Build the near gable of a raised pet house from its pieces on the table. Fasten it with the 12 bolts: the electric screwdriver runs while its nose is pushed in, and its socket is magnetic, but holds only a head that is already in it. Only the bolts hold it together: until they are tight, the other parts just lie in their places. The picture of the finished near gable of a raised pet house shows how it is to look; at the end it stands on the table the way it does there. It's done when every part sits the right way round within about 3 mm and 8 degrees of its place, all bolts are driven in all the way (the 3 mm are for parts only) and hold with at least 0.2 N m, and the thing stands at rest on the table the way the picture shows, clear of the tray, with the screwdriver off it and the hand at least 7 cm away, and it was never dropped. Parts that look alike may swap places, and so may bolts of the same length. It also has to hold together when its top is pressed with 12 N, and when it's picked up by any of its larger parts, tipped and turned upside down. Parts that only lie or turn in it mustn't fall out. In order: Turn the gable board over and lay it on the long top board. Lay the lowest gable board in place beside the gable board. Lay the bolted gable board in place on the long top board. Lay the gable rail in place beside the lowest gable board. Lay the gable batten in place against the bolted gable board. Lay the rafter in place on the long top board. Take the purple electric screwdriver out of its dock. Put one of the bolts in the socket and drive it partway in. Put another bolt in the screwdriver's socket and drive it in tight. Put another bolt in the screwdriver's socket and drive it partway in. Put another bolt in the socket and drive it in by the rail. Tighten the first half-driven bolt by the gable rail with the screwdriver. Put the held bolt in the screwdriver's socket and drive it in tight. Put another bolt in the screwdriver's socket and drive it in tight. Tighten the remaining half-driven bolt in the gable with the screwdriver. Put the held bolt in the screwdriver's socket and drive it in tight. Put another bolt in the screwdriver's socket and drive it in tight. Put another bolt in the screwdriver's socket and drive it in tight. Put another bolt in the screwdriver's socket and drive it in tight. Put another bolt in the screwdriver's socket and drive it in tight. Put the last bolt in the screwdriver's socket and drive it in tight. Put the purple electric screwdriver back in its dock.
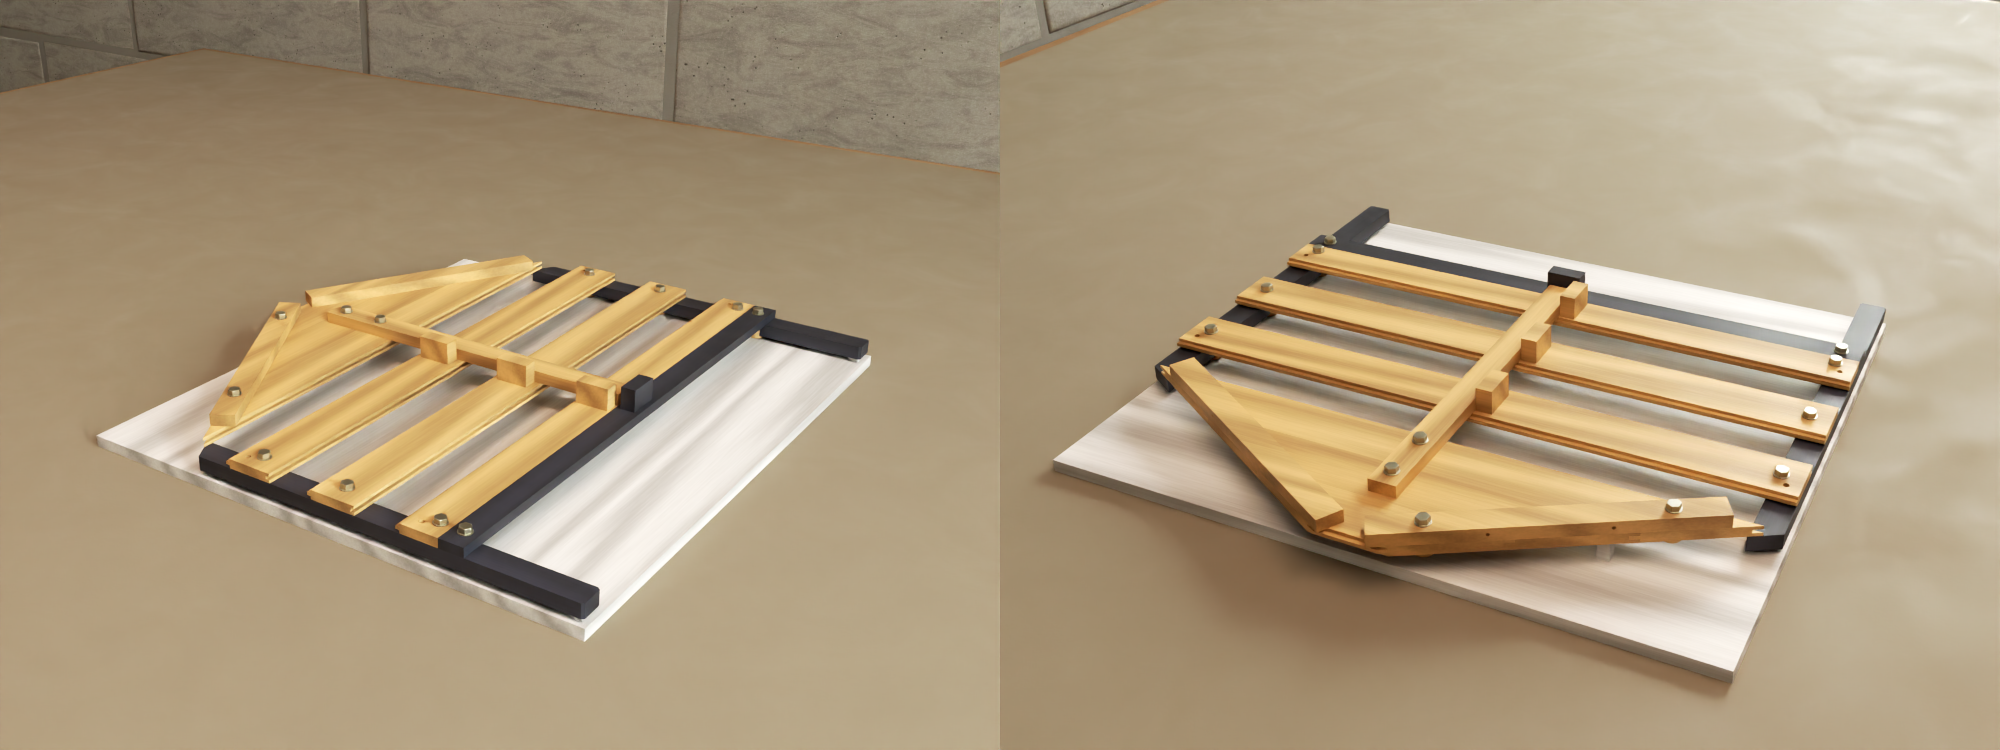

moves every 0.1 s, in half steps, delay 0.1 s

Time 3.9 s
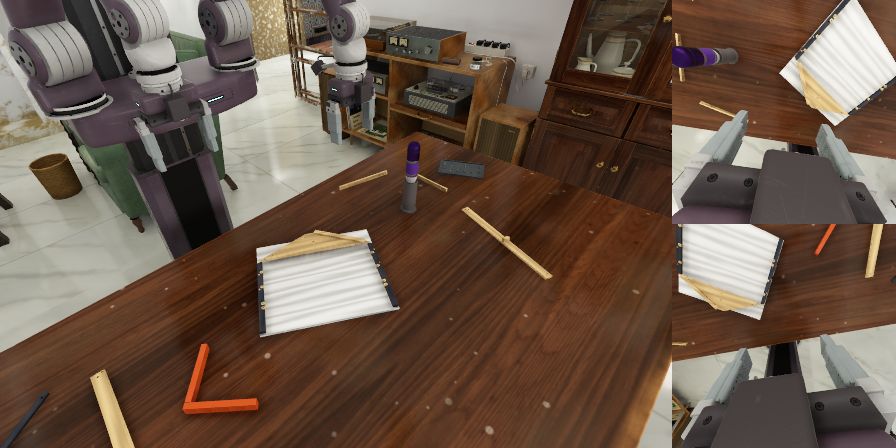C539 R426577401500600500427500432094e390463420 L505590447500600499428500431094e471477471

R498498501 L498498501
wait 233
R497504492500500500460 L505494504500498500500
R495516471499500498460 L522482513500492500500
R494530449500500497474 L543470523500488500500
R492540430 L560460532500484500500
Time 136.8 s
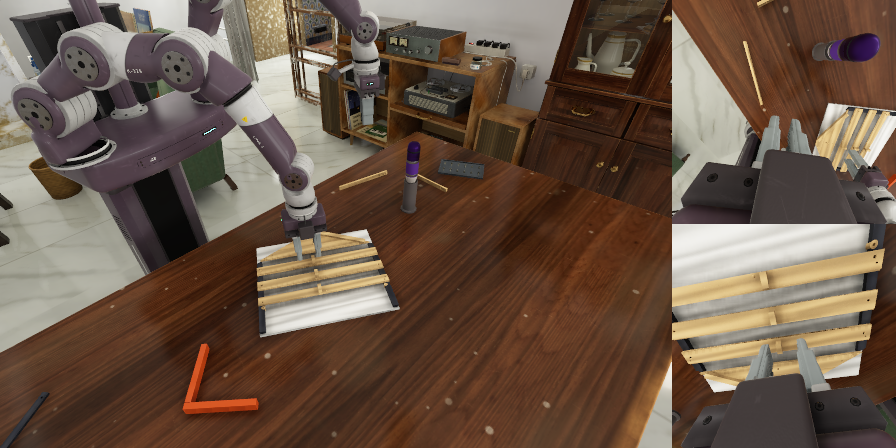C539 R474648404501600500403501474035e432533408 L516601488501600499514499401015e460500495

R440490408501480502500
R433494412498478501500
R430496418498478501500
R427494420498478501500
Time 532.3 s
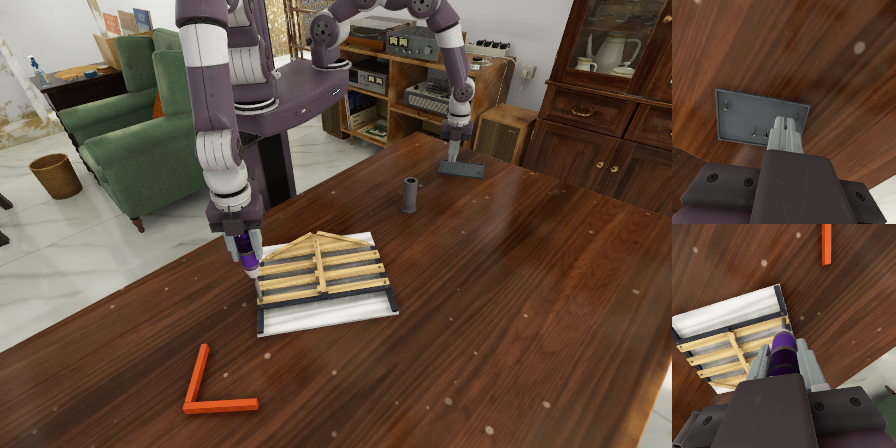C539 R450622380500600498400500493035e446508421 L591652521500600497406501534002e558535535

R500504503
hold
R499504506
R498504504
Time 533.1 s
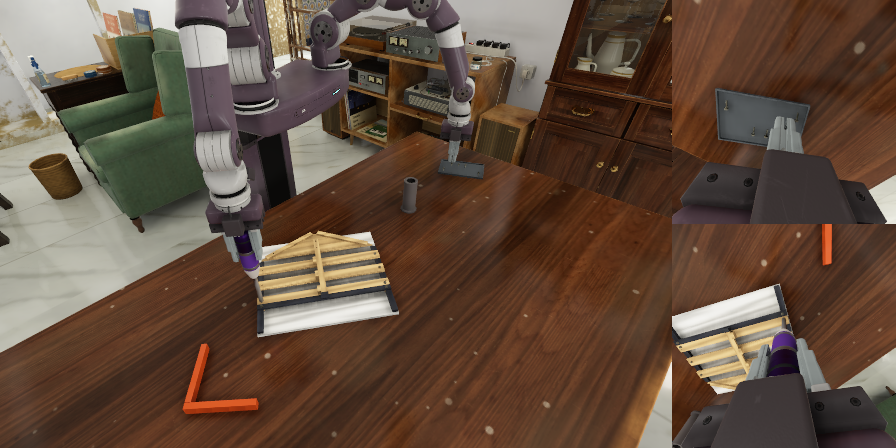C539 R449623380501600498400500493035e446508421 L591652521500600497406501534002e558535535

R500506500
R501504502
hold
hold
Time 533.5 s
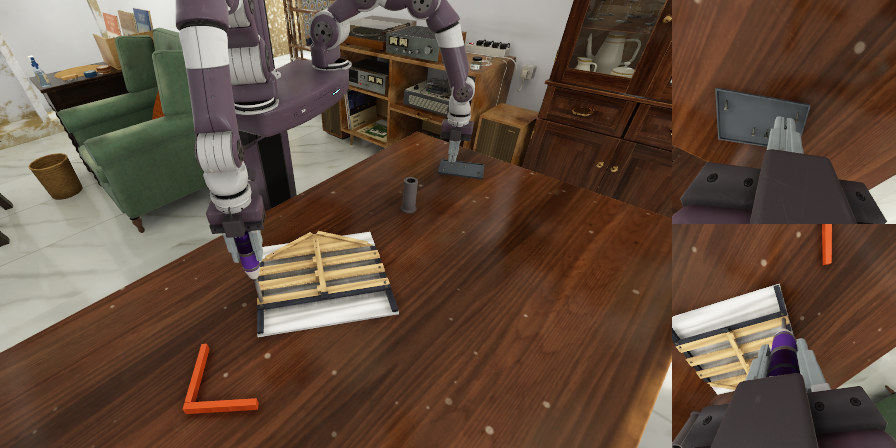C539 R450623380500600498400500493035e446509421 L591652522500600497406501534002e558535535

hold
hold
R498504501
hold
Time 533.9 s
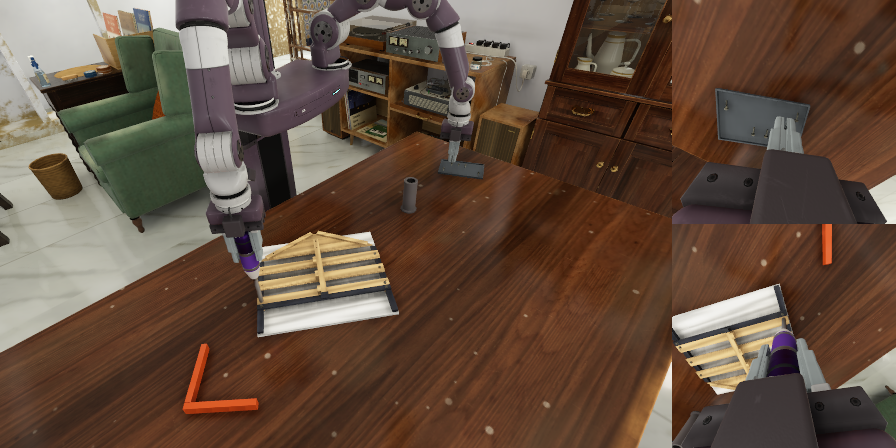C539 R450623380500600498400500493035e446509421 L591652521500600497406501534002e558535535

hold
hold
R500504503
hold
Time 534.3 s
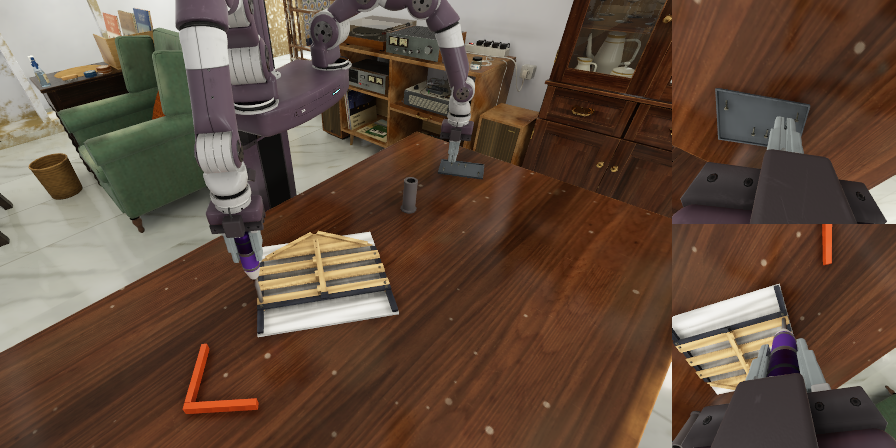C539 R450623380500600498400500493035e446509421 L591652521500600497406501534002e558535535

R498504501
hold
hold
hold
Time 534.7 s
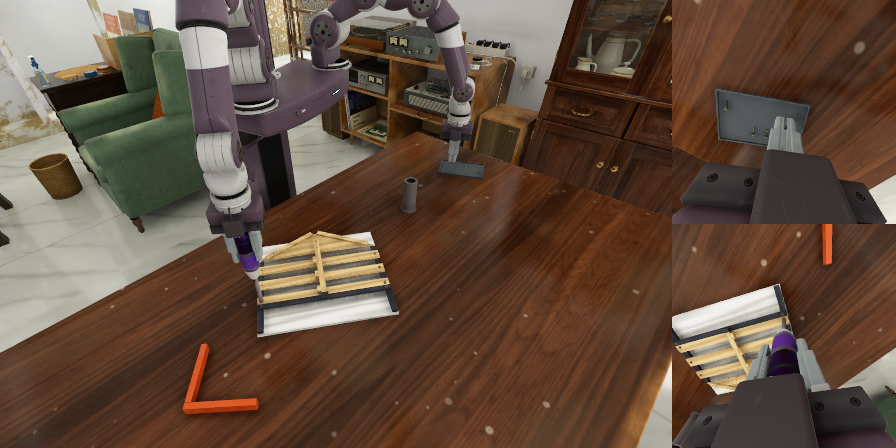C539 R450623380500600498400500493035e446509421 L591652521500600497406501534002e558535535

hold
R498504504
hold
R498504501
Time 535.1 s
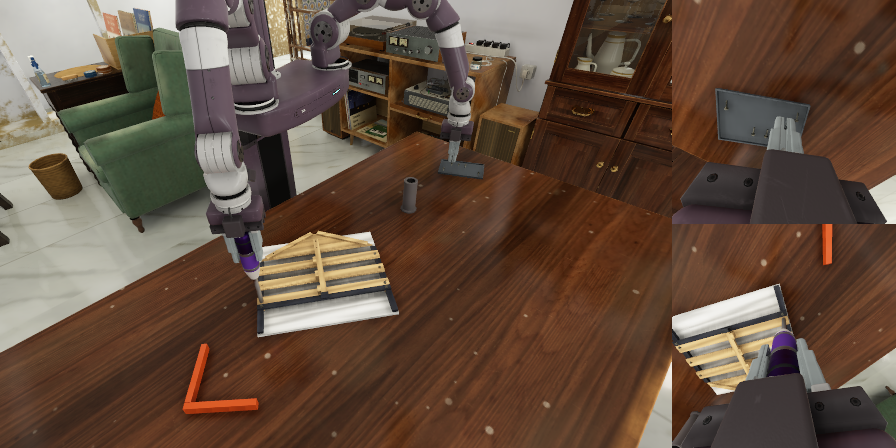C539 R449623380500600498400500493035e446509421 L591652521500600497406501534002e558535535

hold
hold
hold
R498504504
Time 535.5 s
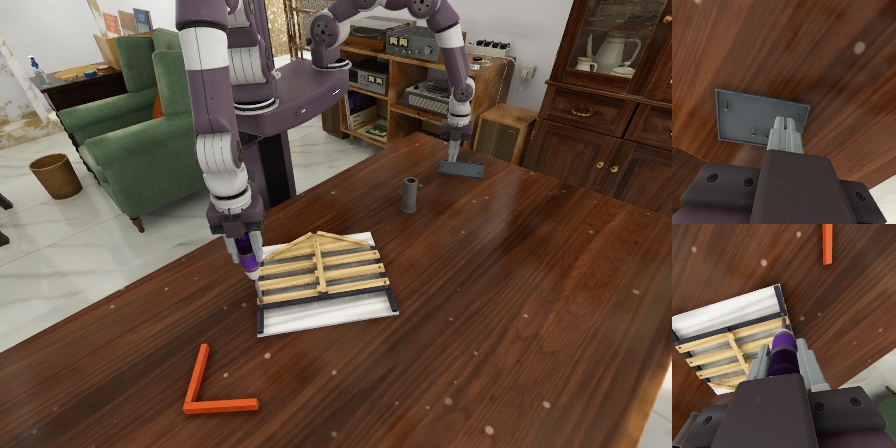C539 R449623380500600498400500493035e446509421 L591652521500600497406501534002e558535535

hold
hold
hold
hold
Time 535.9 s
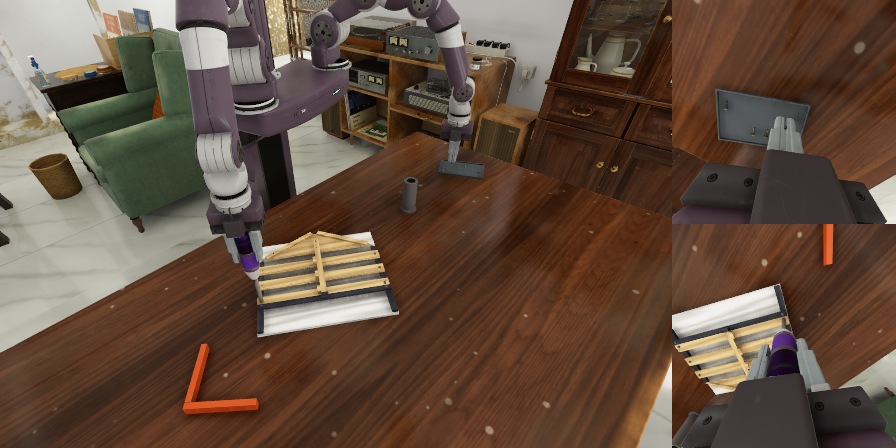C539 R449623380500600498400500492035e446509421 L591652521500600497406501534002e558535535

hold
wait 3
R498502501
R498496501
R498494501
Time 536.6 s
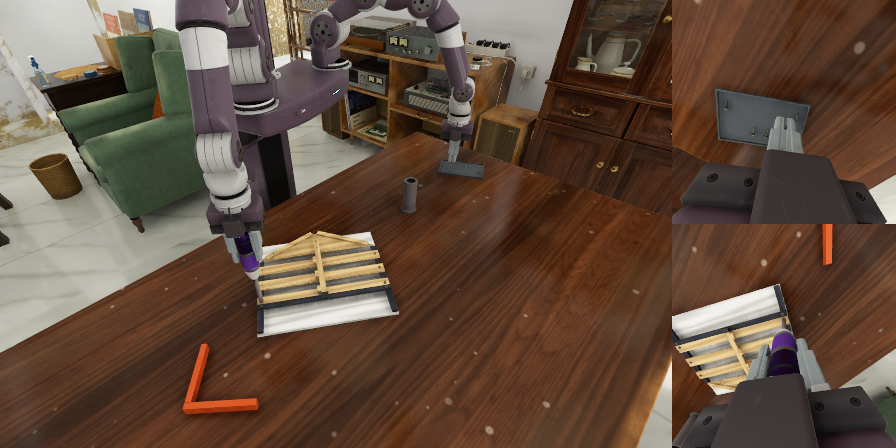C539 R449623380500600498400500493035e446508421 L591652521500600497406501534002e558535535

hold
hold
hold
hold
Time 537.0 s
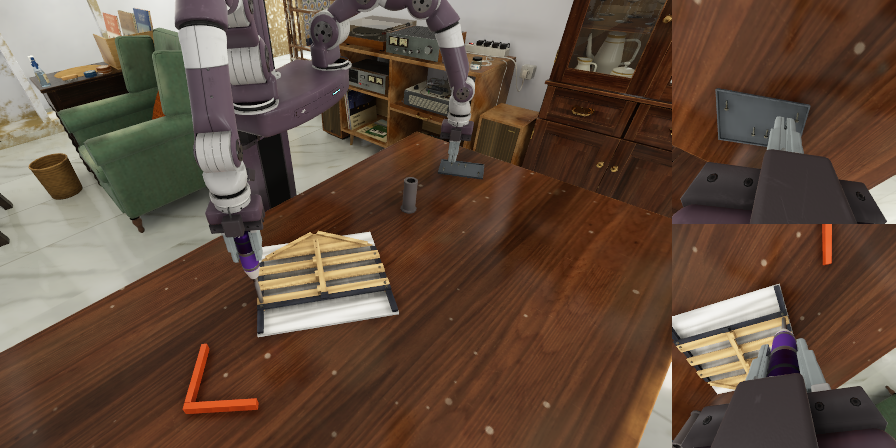C539 R449623380500600498400500493035e446508421 L591652521500600497406501534002e558535535

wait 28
R494498502500500497500 L498484501
R488498501501500492500 L497456500498498501500
R478498501501500484500 L492442493496484501500
R470498500501502479500 L488446481491464502500
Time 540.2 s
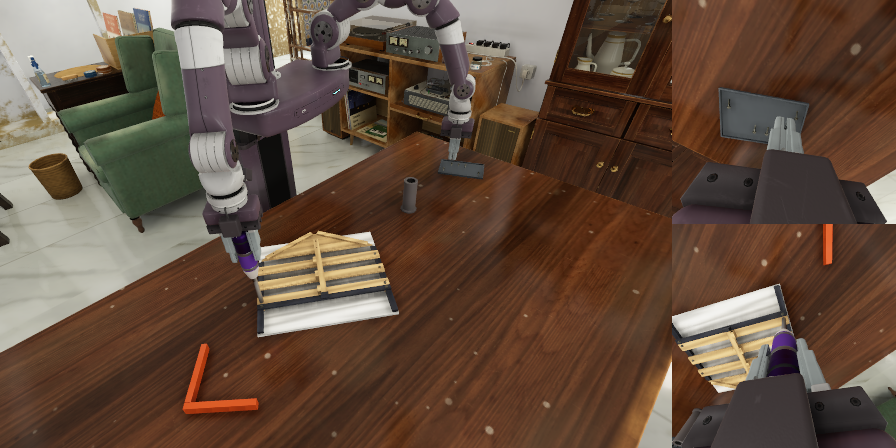C539 R448623380505600498400505493035e442508421 L590646521500600496405501532002e556528536

R464502499503502478500 L485460471487450502500
R459502499502500476500 L485476464485442506500
R456504501502500476500 L485488464484440509500
R454506502502500476500 L483490465483440511500
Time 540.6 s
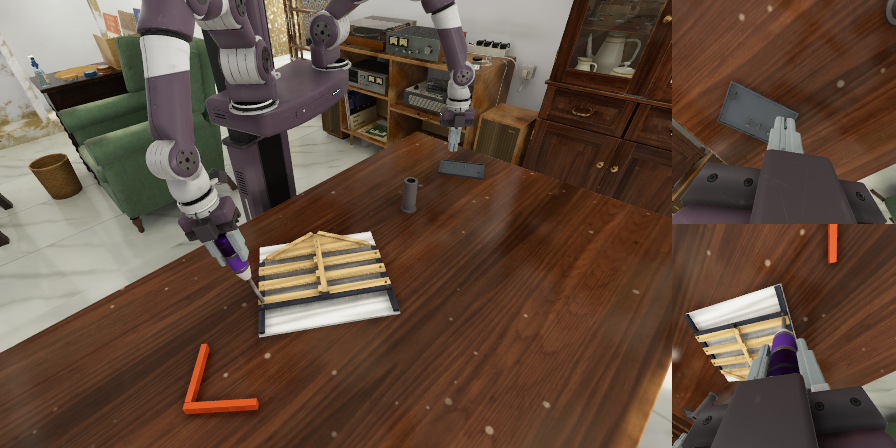C539 R441624379527596500404527493034e429513420 L587639514500599488400499495002e553523535

R458504501501500479500 L482490466483442511500
R466502501501500484500 L480492467484442515500
R477494500498500491500 L483490468485442516500
R490486500 L484490469485444519500
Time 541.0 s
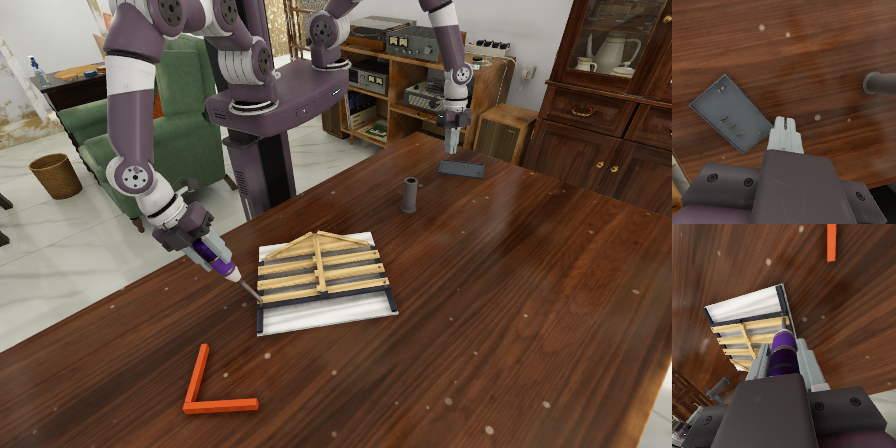C539 R433625379542591501409542494035e421518419 L583638507499597477412488453002e551522535

R498468501 L481492469486444521500
R505448504 L479492469485444524500
R526438508499496498500 L477490470487446525500
R561442517498490497500 L475488471488448527500
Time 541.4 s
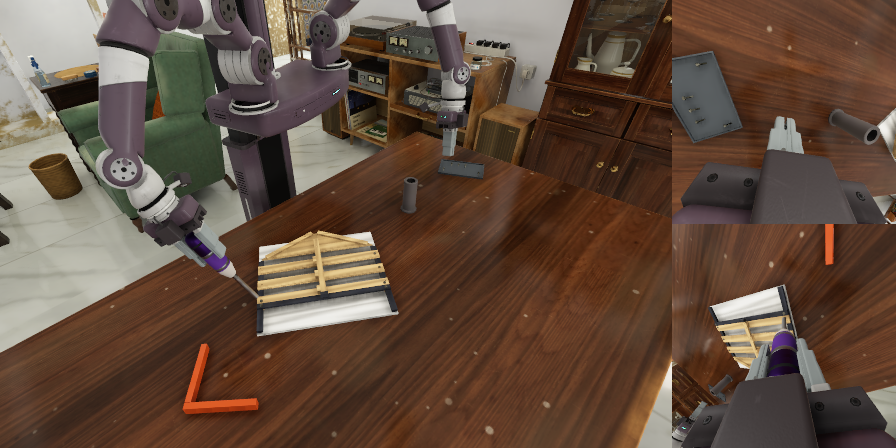C539 R433618379542591500410542493035e423511422 L579636500496594466442470424002e550521534

R586456527498484497500 L475488471487448530500
R597474535498480494500 L478488471489450531500
R600486542500480493500 L475490471490450533500
R598488549500480493500 L472490473491452534500
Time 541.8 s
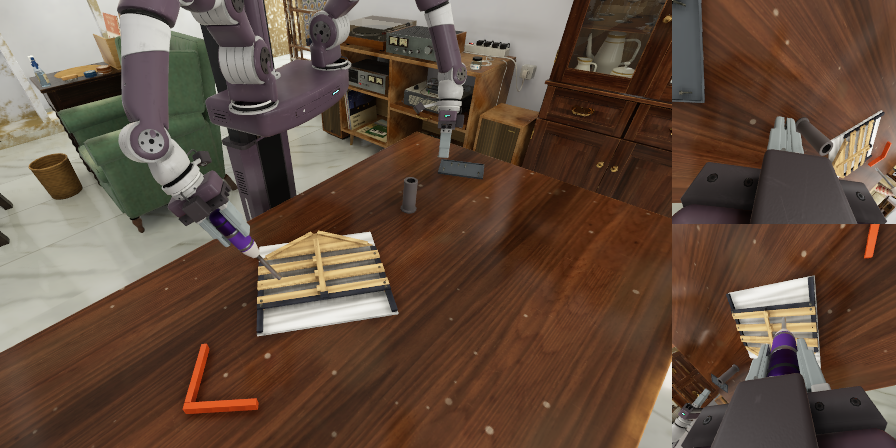C539 R452611384544590504412544482035e434505426 L574634493491590456483455412002e550521533

R596486553498478491500 L471490475492452536500
R594482554498478491500 L473488475493454538500
R594484557500478493500 L472490476495456539500
R594484557501476492500 L472490476496456541500
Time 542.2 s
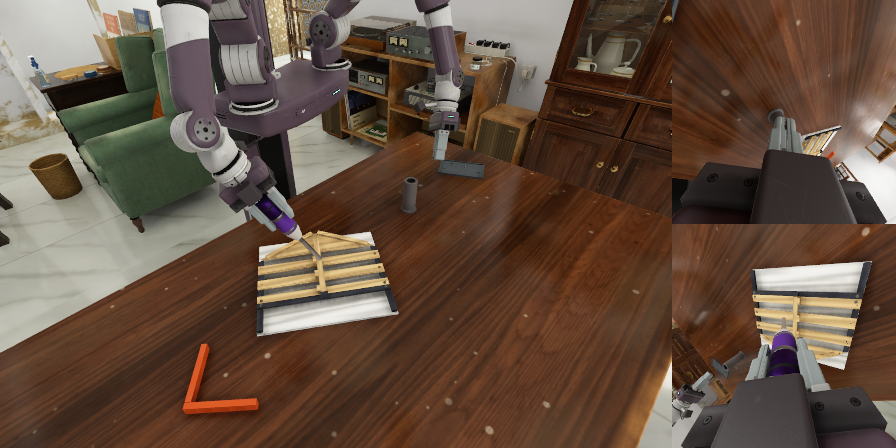C539 R473608394547588510418547468035e445501430 L568632487484584448527453416002e550522531

R593486560501476492500 L472490476498458544500
R591484564501476492500 L472490476499460546500
R589480568503476490500 L470488477501462544500
R585478569503476490500 L471486479501462544500
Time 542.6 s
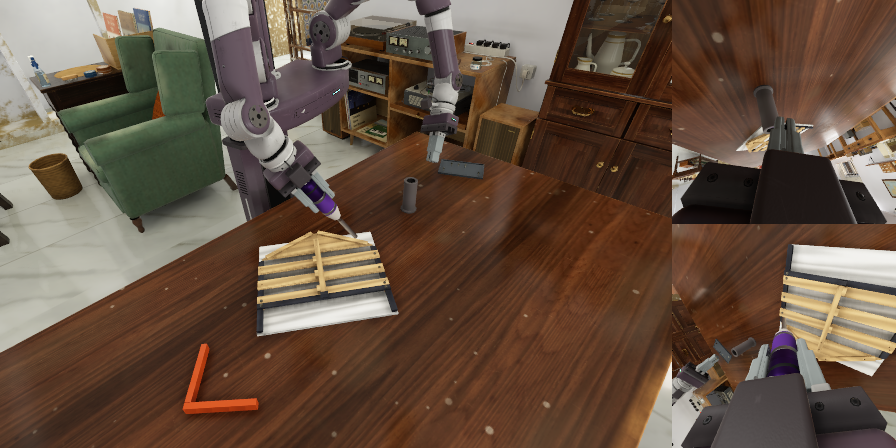C539 R493606407549585518427551454035e455499435 L562630481476577441565468431002e551523529

R580478569503476490500 L475490484502468539500
R578478573506476491500 L483494488502478529500
R577478575506476491500 L490496493502488519500
R575478579506476491500 L493496498500494510500
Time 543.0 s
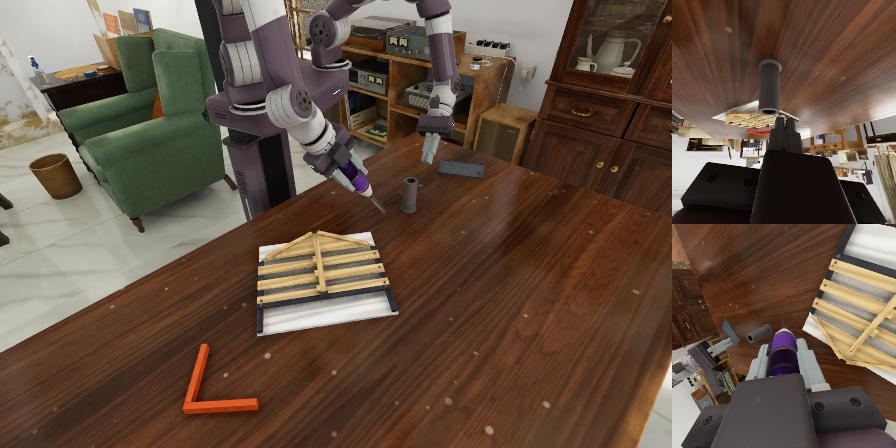C539 R511602421549582529439556444035e464498440 L557629477469571437584489446002e552524528

R571476580507476492500
R569474581507476492500 L497498502501498502500
R566472580507476492500
R563470583508476494500 L498498501500500500500
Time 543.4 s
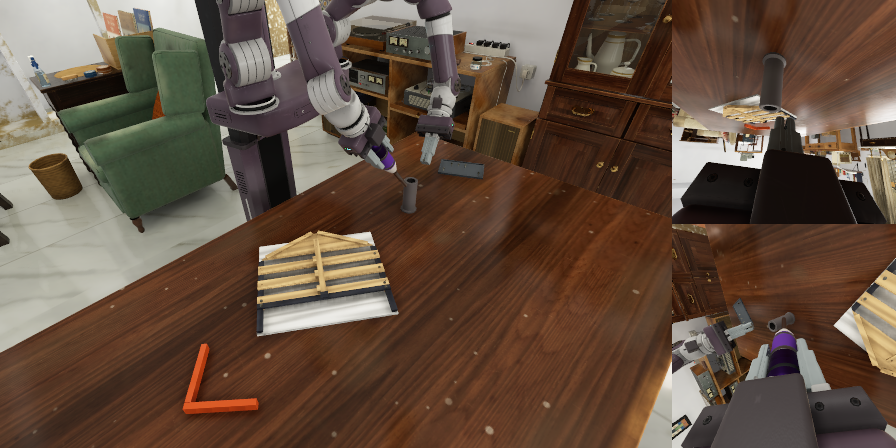C539 R526598438547578541453561437035e472497447 L557629477468571437585492449002e552524528

R553472573506480495500 L498498501
R537480555505486496500
R519488535505492496500
R509492518503496498500
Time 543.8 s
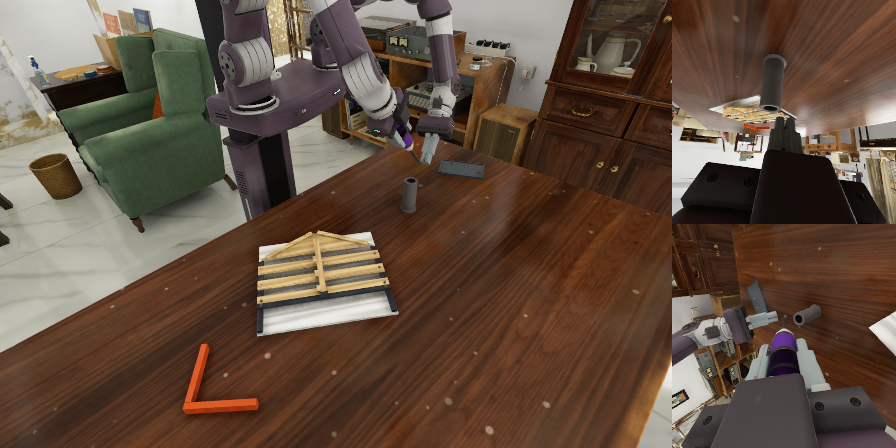C539 R537594451543576549462565433035e477497451 L557629477468571437585492448002e552524528

R503494508
R502496506
hold
R498498504502498499500
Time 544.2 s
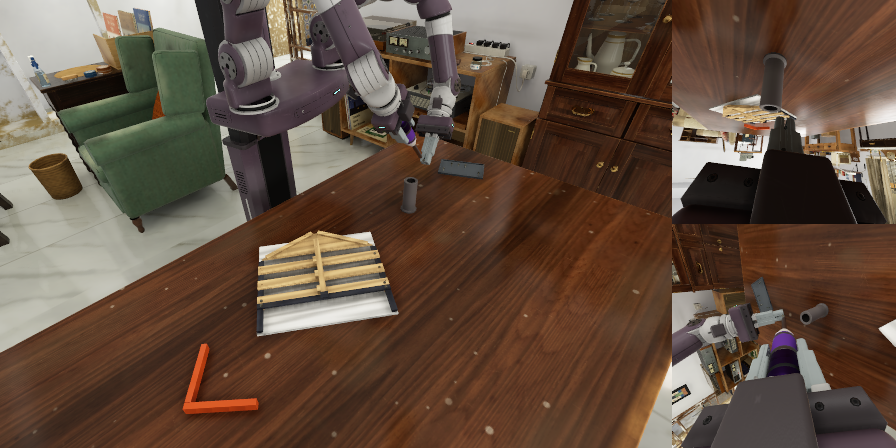C539 R538593453543575550464565434035e478497452 L557629477468571437585492448002e552524528

R498496501
R497496500
hold
hold
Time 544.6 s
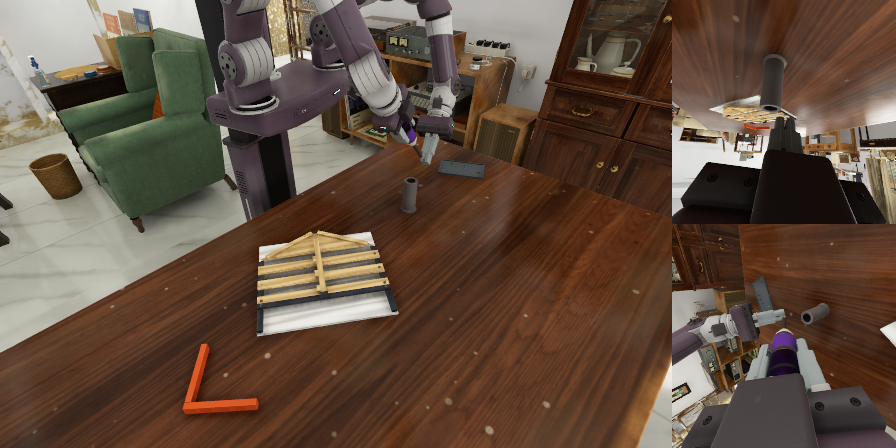C539 R538593453542575551464566434035e478497452 L557629477468571437585492448002e552524528

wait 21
R498498501
R503506508
R510516513
R510520513
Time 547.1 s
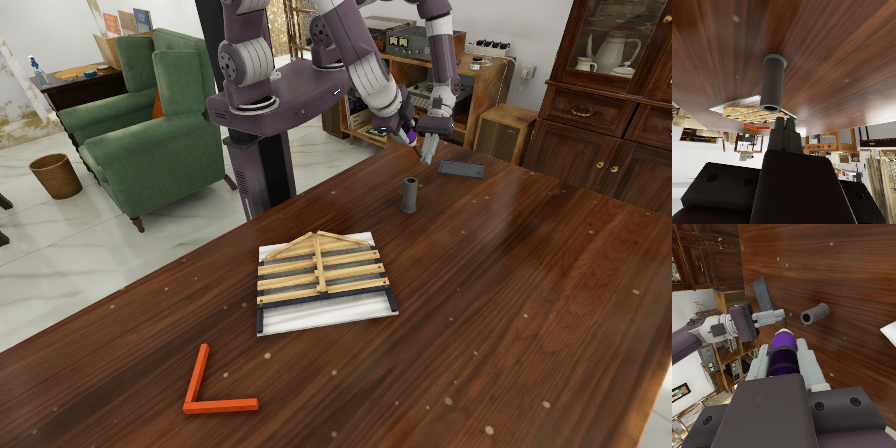C539 R539595454542575551464566434035e479499451 L557629477468571437585492448002e552524528

R508516511
R503510508499500498500
R501504504
R498500504
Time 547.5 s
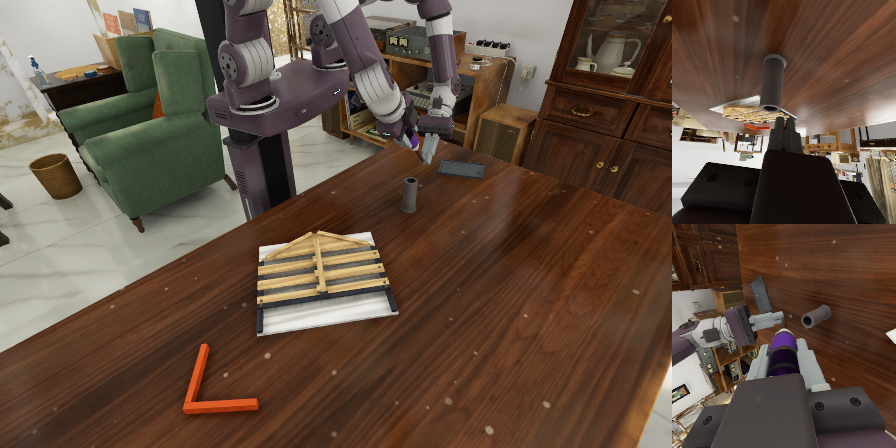C539 R541598456542575551465565433035e481500451 L557629477468571437585492448002e552524528

R499502506
R500500507
R503498508
hold
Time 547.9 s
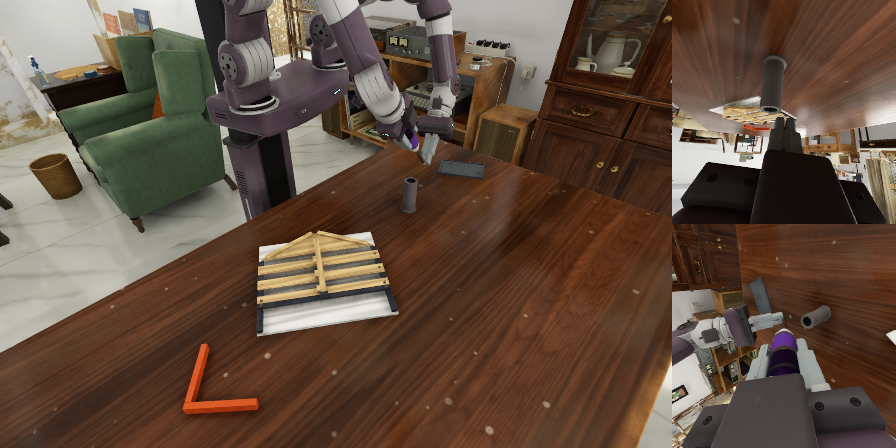C539 R541599456542575551464565433035e481500452 L557629477469571437585492448002e552524528

R503498508
R502496509
L496494498
R500500510
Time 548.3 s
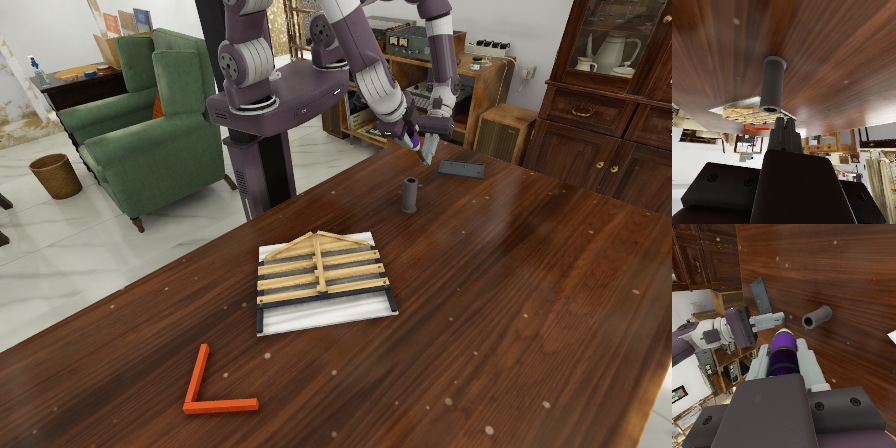C539 R541598457542575550464565433035e481500452 L557629477469571437585492448002e552524528

R502504509
R502506509
R500506507
hold
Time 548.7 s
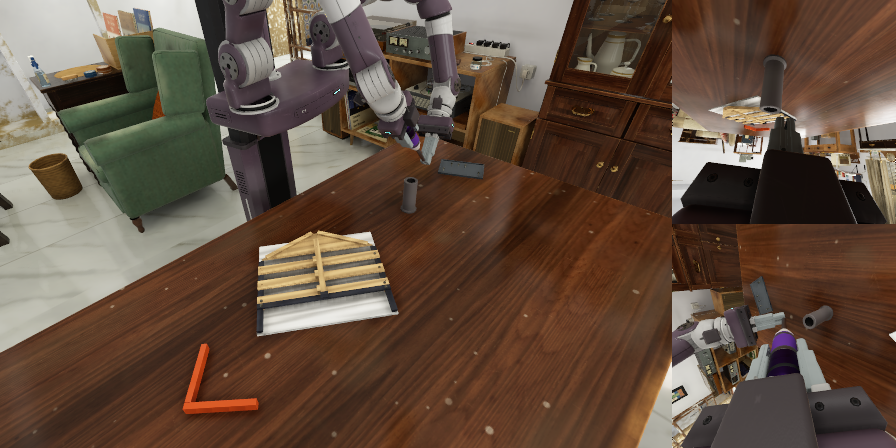C539 R542599458543575550465565433035e482500452 L557629478469571437585492448002e552524528

R501502504 L496494498
R498498501
R498496497
hold
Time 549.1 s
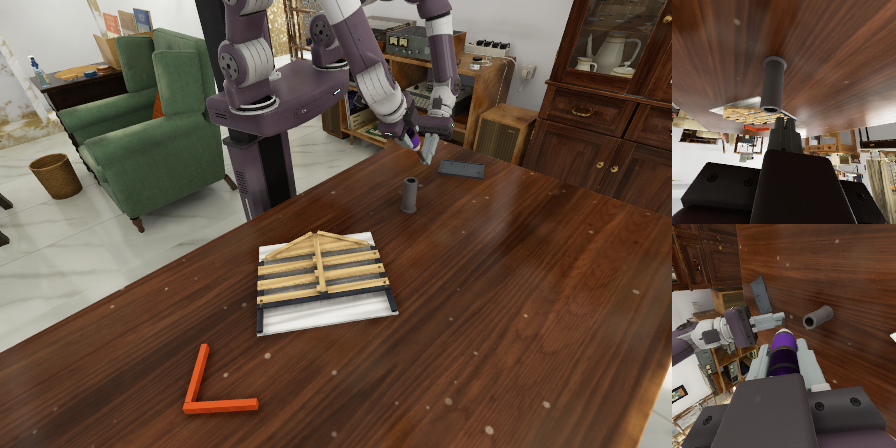C539 R541599457542575551465565433035e482501452 L557629477469571437585492448002e552524528

R498498501
hold
hold
hold
hold
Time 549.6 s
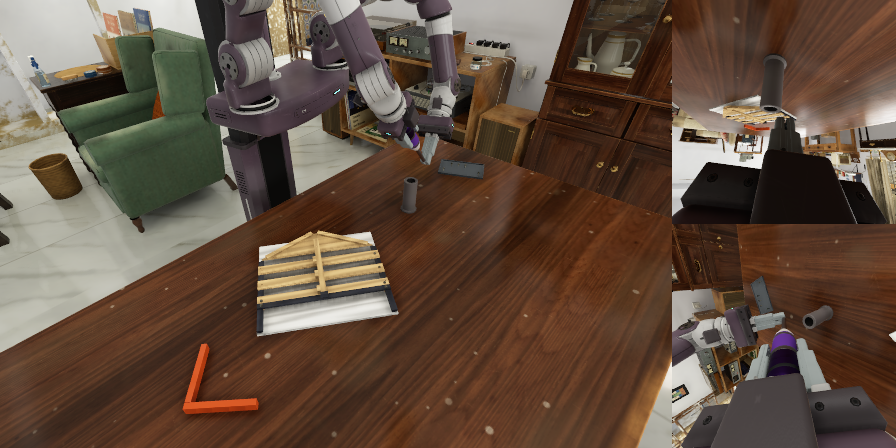C539 R541598457542575551465566433035e482501452 L557629477469571437585492448001e552524528

hold
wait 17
L497498500498500501514
L497498500498500501513
hold
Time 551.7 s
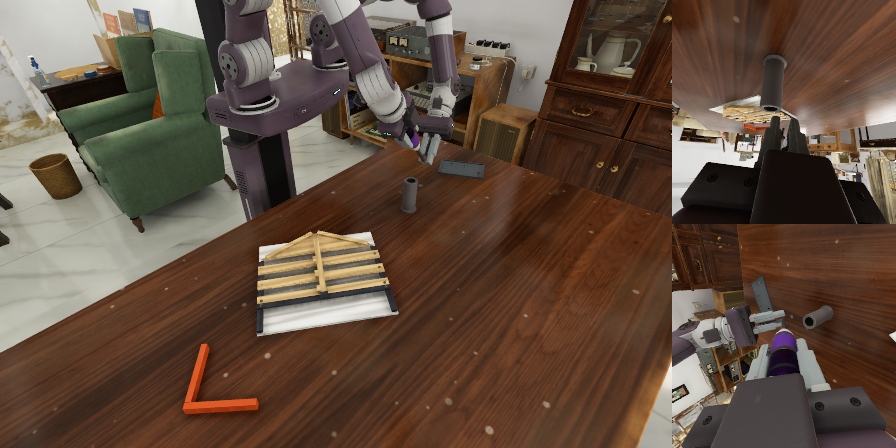C539 R541599457543575551465566433035e482501452 L557629477468570437585492448014e552524528

hold
hold
hold
R496494498 L500498503500500497500
R489480488 L507504512505500494500
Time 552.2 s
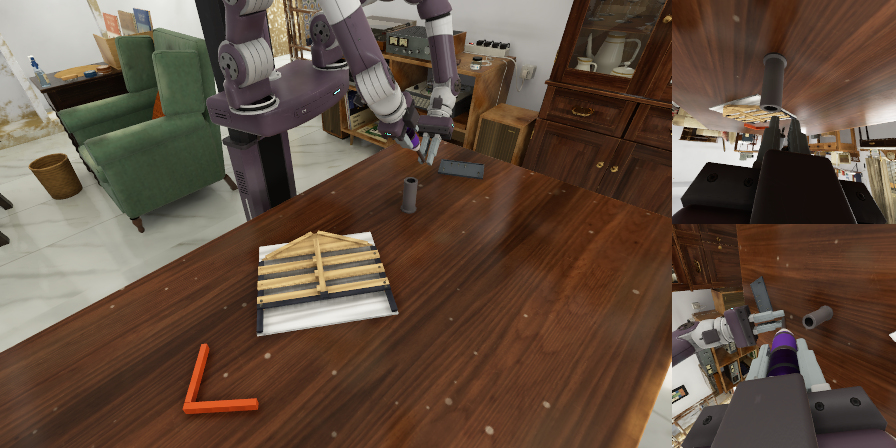C539 R541599457542575551465565433035e482500452 L557629477469571437585492448014e552524528

R483468478500502500500 L515508524510502490500
R486476465494504502500 L524508532506506485500
R493492455488506507500 L532508536500512477500
R501506442480510510500 L548512549499522466500
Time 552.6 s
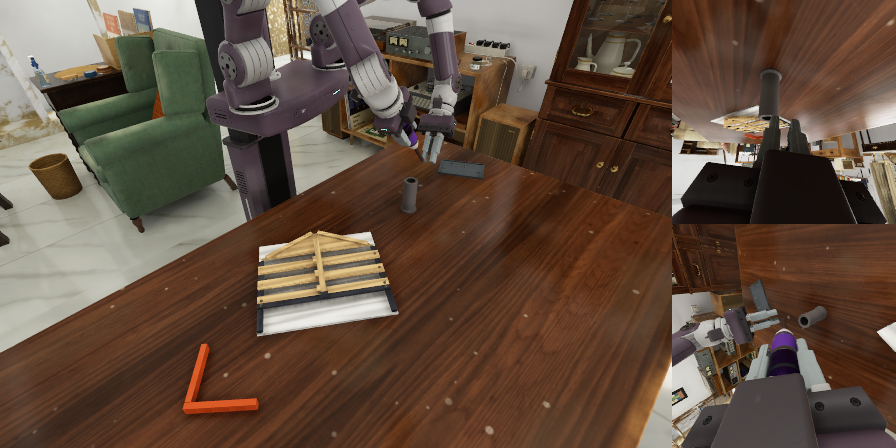C539 R539595450542578546461562431035e478498451 L562631483474576441581484444014e553523531

R505516431475512514500 L561514564496530455500
R506520425472512516500 L565514576497536450500
R504520422472510519500 L564514584501540449500
R499518420473510521500 L562514588504542449500
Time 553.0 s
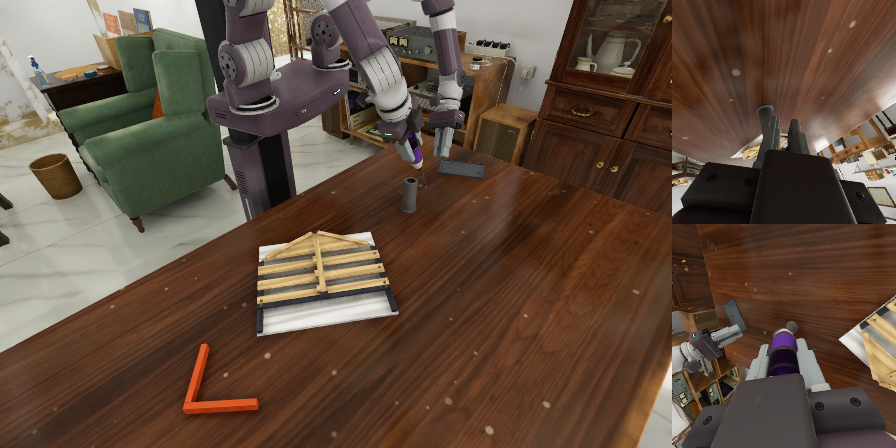C539 R540599434534590528449542425034e481499449 L576634499487582444554459427014e556524541

R495518418476510521500 L557516592506544452500
R490520417476508521500 L551516594511544454500
R487520417475508524500 L547514598513546455500
R484518419478506524500 L537514602514548459500
